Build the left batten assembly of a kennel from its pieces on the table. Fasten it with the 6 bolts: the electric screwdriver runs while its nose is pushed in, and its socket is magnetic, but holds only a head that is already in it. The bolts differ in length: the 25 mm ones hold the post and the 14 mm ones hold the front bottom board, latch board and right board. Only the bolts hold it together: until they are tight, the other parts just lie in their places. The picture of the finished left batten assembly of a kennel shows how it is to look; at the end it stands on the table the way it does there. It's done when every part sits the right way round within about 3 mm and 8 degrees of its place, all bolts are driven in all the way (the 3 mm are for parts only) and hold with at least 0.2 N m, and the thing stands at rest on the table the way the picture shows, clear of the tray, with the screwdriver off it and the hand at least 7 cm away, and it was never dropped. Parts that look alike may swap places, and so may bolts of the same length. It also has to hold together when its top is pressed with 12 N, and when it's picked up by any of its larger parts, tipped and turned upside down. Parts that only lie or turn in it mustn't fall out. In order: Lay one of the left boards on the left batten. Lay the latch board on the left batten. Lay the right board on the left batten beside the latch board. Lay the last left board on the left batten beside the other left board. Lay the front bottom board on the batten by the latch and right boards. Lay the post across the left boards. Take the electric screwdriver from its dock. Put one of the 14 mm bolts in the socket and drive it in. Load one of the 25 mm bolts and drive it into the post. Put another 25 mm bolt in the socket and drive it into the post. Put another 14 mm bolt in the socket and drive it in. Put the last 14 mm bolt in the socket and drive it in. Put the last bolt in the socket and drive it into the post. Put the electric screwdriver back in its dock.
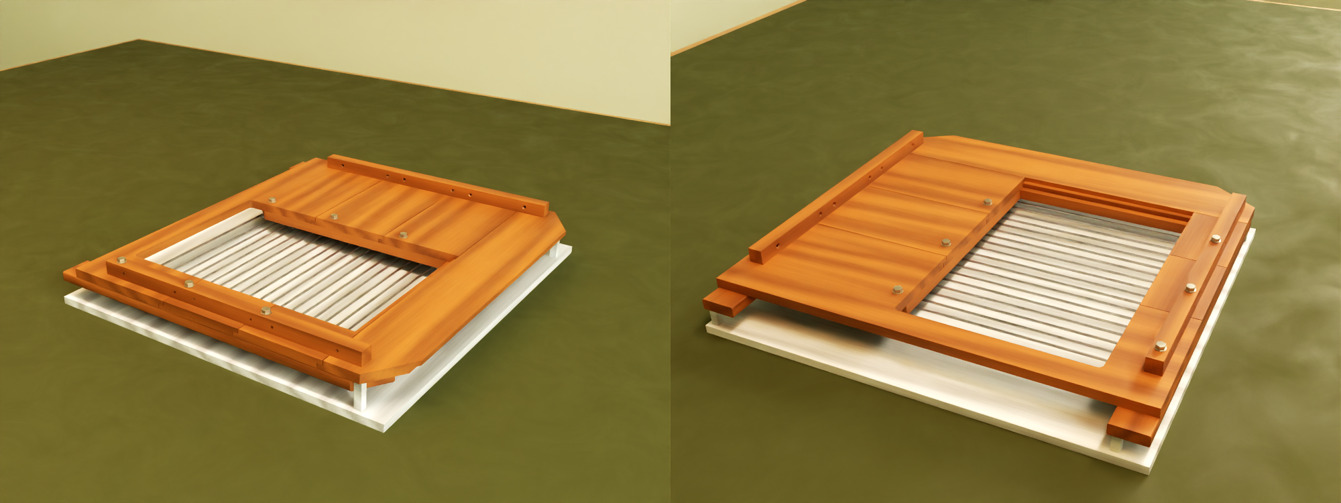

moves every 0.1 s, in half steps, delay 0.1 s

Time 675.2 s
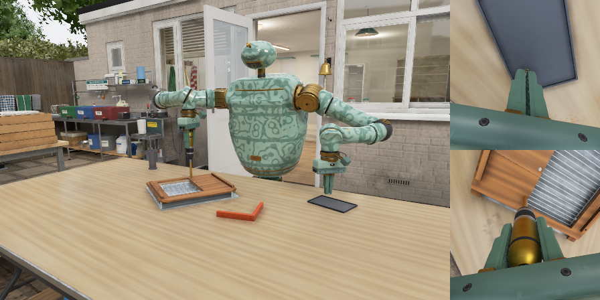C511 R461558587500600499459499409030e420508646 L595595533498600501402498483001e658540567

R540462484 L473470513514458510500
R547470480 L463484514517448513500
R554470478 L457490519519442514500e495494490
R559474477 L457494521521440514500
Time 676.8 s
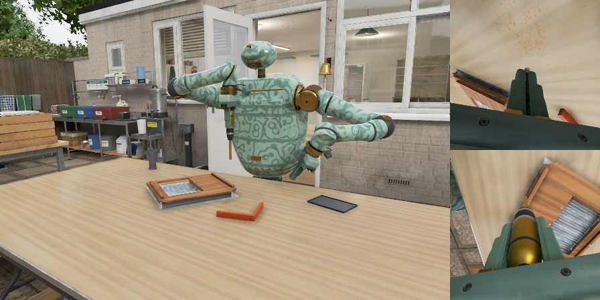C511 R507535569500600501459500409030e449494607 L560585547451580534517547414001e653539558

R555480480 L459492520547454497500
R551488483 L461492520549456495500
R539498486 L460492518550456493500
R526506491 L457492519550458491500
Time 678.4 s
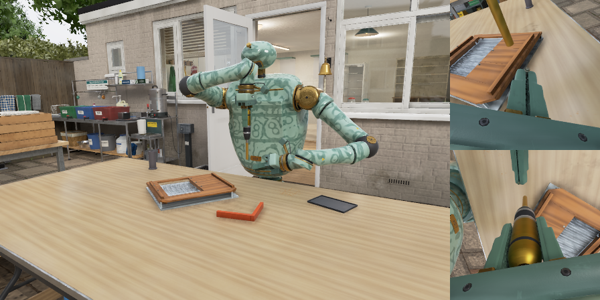C511 R521535564500600500460500409030e460494600 L525578561421524557561538569001e636559556

L470492516552490486500e476524510
L476492512543492489500
L483494508529496494500
L490496505518498497500
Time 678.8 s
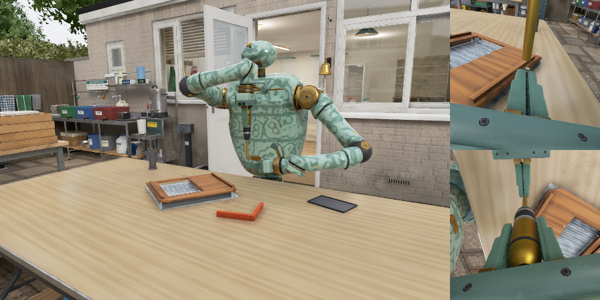C511 R521535564500600500460500409030e460494600 L519577564419510557558505581001e632563557

hold
hold
L502500501500500500500
hold
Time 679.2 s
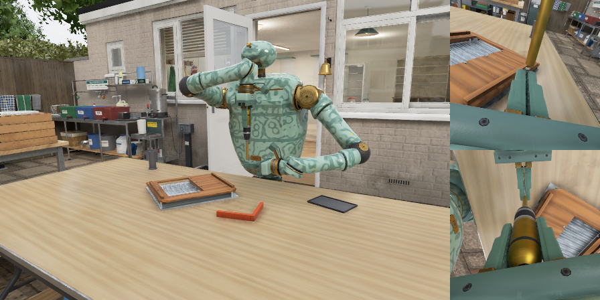C511 R521536564500600500460500409030e460494600 L518577564419508557558501582001e632564558

hold
L499498502
hold
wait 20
R496500505
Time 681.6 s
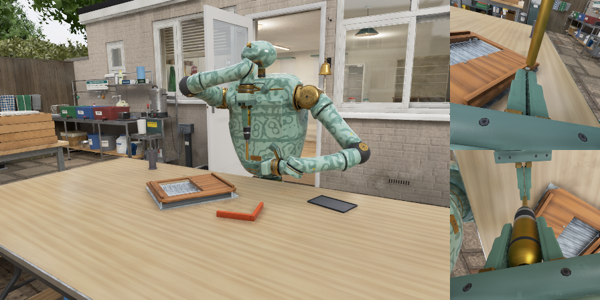C511 R521536563500600500460500409030e460494600 L518577564419508557558501582001e632564558

R490504507
R490506507
R495506505
R499506504
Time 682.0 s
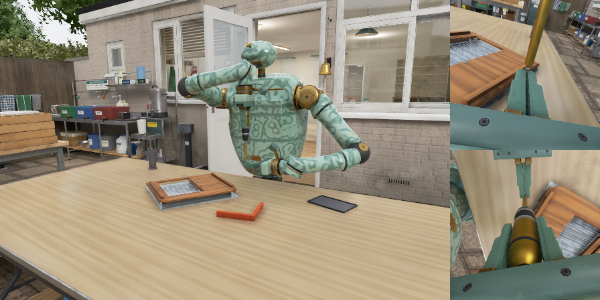C511 R520537565500600500460500409030e458495601 L518577564419508557558501582001e632564558

R499506502
R499508502
R502510501
R502512501
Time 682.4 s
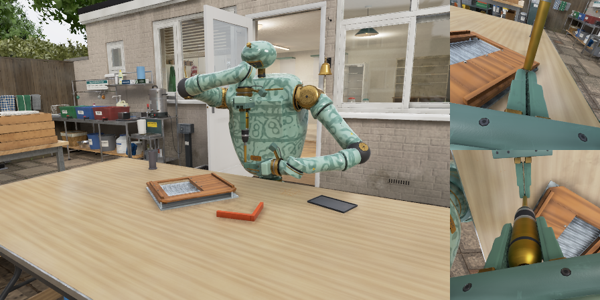C511 R519539565500600500459500409030e458497601 L518577564419509557558500582001e632564558

R502514501
R502510501
R502502501e499512498
R500496500
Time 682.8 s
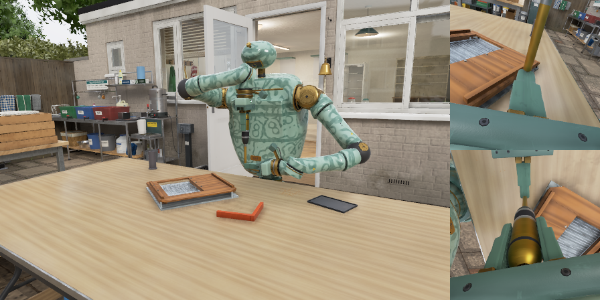C511 R520540565500600500460500409030e458497601 L518577564419509558558500582001e632564557

R499496502
R499496502
R501498502
hold
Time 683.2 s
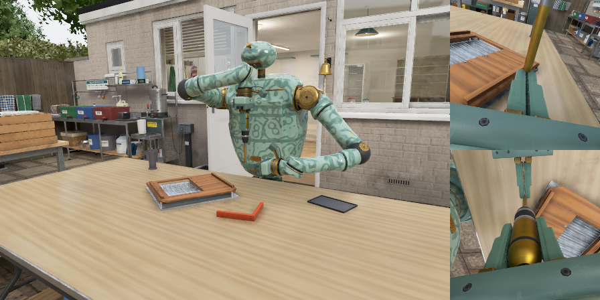C511 R520539565500600500460500409030e458498601 L518577564419508558558501582001e632564557

hold
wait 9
L500498500500500500516
hold
hold
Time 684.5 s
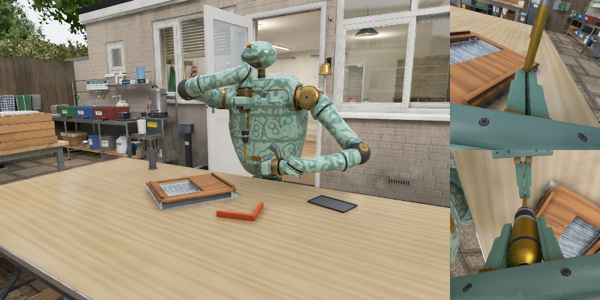C511 R520539565500600500460500409030e458498601 L518576564419508558558501582017e632564557

L501500502
hold
R500490500
R500482500
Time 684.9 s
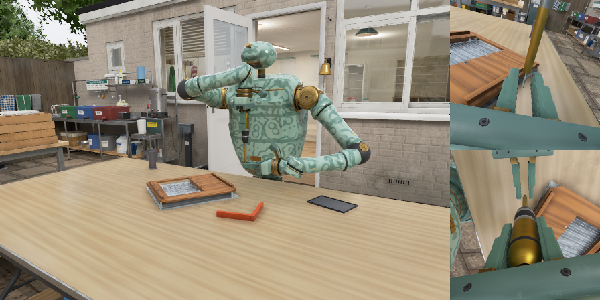C511 R520539565500600500460500409030e458498601 L518577564419508558558501582017e632564557

R496470501
R489462503
R472462504
R455470506
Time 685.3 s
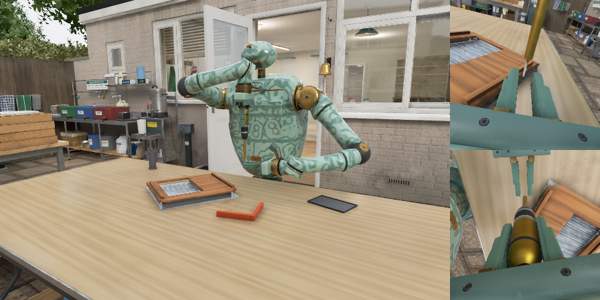C511 R518533565500600500460500409030e456493603 L518577564419508558558501582017e632564557

R434486504
R420502504
R407510505
R403510505
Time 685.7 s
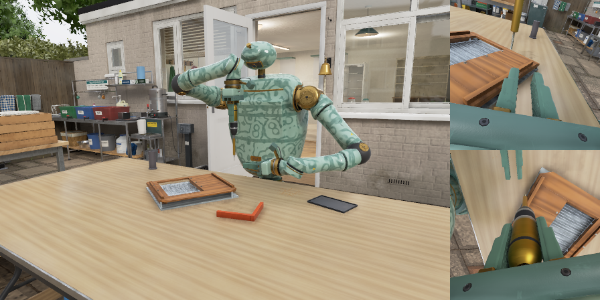C511 R503532565500600500460500409030e446492610 L518577564419508558558500582017e632564557

R400510507
R400512507
R400510507
R402510507
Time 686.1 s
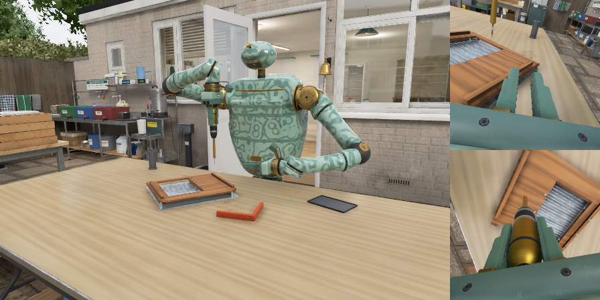C511 R482534566500600500460500409030e434494621 L518577564419508557558500582017e632564557

R404510508
R405514506
R401514505
R400514507
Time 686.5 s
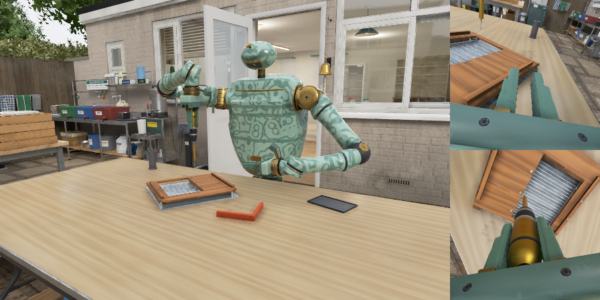C511 R462538567500600500460500408030e428495631 L518577564419508557558500582017e632564557

R400512507
R402510507
R400510507
R400510507
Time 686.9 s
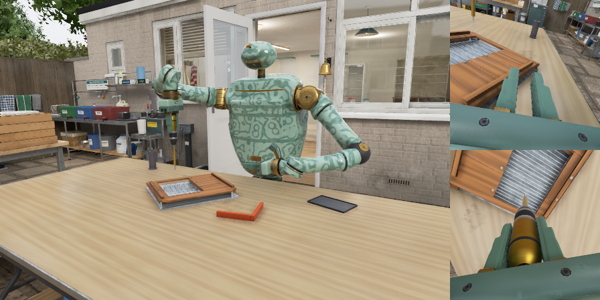C511 R440541568500600500460500409030e424496638 L518577564419508558558500582017e632564557

R411514506
R424522503
R446526501
R466528501
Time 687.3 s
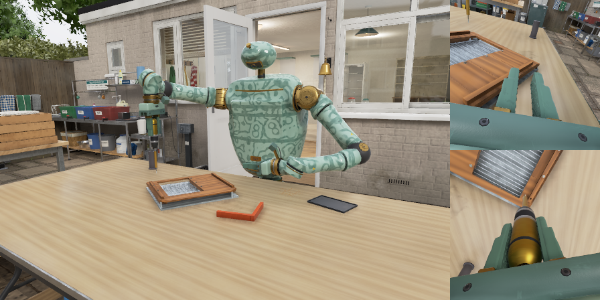C511 R422545569500600500460500409030e423498640 L518577564419508557558500582017e632564557

R484524499
R496518501
R502510501
hold
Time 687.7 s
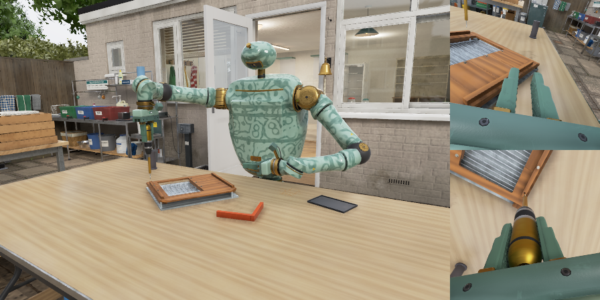C511 R419550568500600500460500409030e422501640 L518577564419508558558500582017e632564557

hold
hold
hold
hold
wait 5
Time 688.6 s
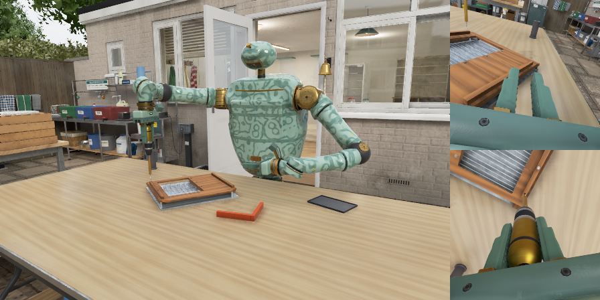C511 R419551568500600500460500409030e422501640 L518577564419508558558500582017e632564557

hold
hold
hold
R499496502
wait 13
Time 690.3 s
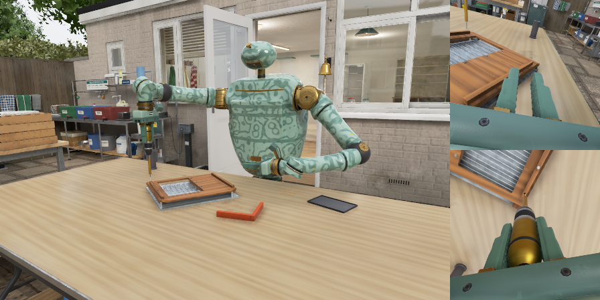C511 R419550568500600500460500409030e422501640 L518577564419508558558500582017e632564557

hold
hold
hold
hold
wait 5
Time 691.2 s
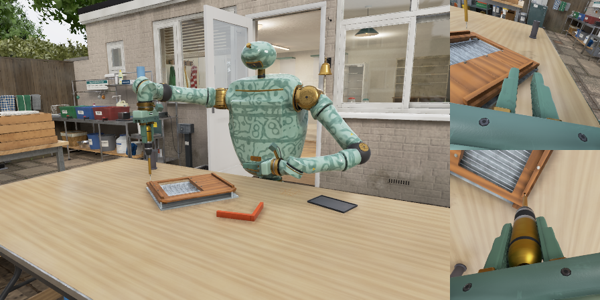C511 R419550568500600500460500409030e422501640 L518577564419508558558500582017e632564557

hold
hold
R502498501
R502500501
R504504501
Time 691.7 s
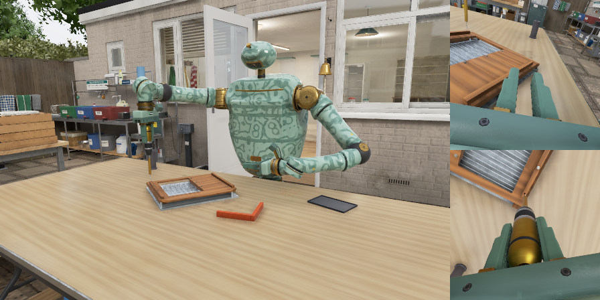C511 R419551568500600500460500409030e422501640 L518577564419508558558500582017e632564557

R503506503
R501504502
R500504500
R502502501
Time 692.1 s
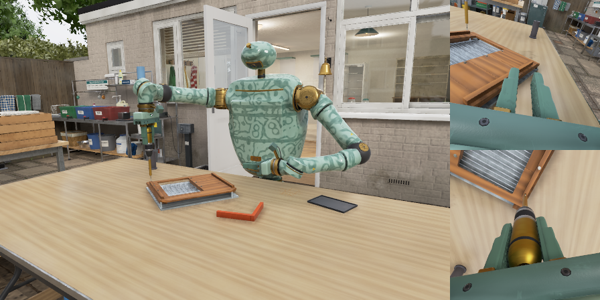C511 R419552569500600500460500409030e422502641 L518577564419508558558500582017e632564557

R502504501
R500498500
hold
hold
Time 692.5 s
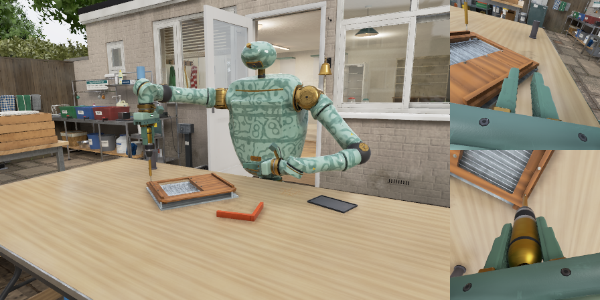C511 R419553568500600500460500409030e422502640 L518577564419508558558500582017e632564557

R501496502
hold
hold
hold
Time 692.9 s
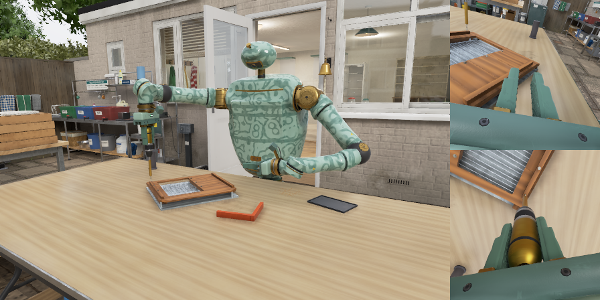C511 R419552569500600500459500409030e422502641 L518577564419508558558500582017e632564557

hold
hold
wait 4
R502496499498498499500
hold
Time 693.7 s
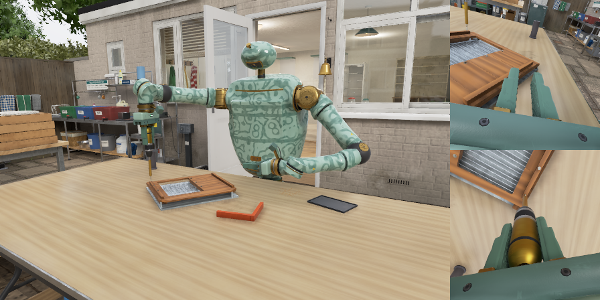C511 R419552568500600500460500408030e422502641 L518577564419508558558500582017e632564557

hold
R500498500
R500500500
R500502500
R501504502
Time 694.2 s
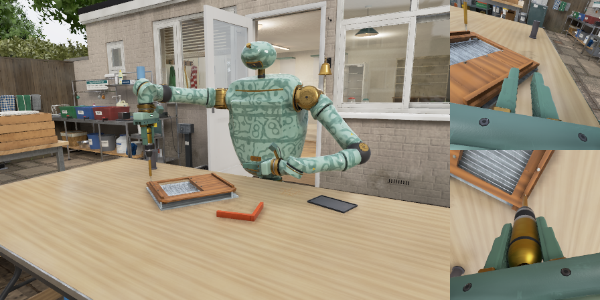C511 R419552568500600499460499408030e422502641 L518577564419508558558501582017e632564557

R501498502
hold
hold
hold
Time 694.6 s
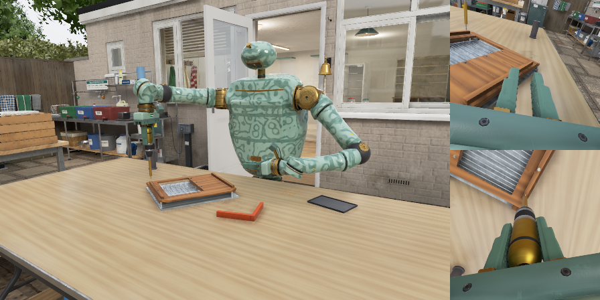C511 R419552568500600499460500408030e422502641 L518577564419508558558500582017e632564557

hold
hold
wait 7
R499498504502502501500
hold
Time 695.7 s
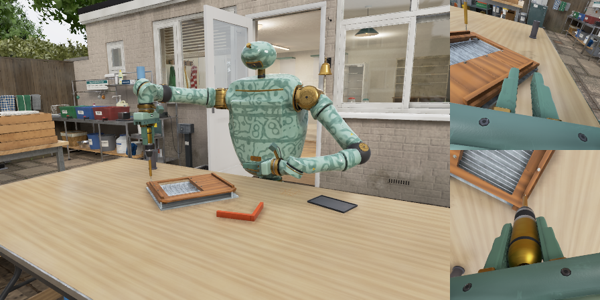C511 R419552568500600500460500408030e422502641 L518577564419508558558500582017e632564557

R499498504
hold
R501498502
R502502501
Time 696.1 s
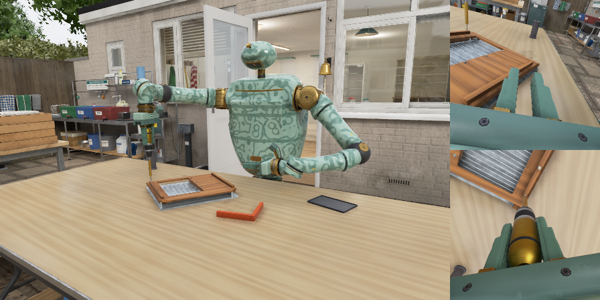C511 R419553569500600500460500409030e422502641 L518577564419508558558500582017e632564557

R502504501
R502504501
R502506501
R500506500
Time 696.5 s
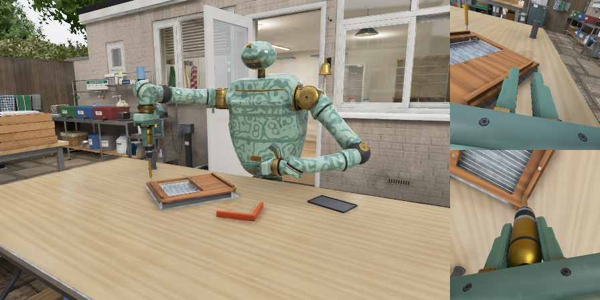C511 R419554569500600500459500409030e422503641 L518577564419508558558500582017e632564557

R499506502
R501504502
R501502502
R499502502
